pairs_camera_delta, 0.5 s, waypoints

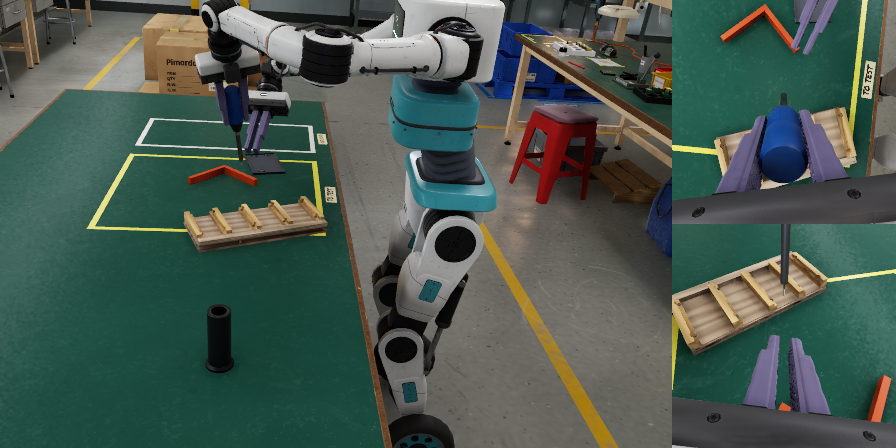R -217 -199 1658, -19 89 -41, -97 -10 22, 12. L -231 -247 1461, -1 66 75, 94 -26 24, 35. Base. Camera 724, 7 -89 -46

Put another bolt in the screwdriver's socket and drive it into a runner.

R: position x=+8 y=-3 z=+47 rotation rx=+11.0 ry=+22.2 rz=-8.3 | L: position x=-9 y=+86 z=-94 rotation rx=-19.6 ry=+5.4 rz=+8.7 grip=-35 | base forward=+0 left=+0 turn_left=+0.0
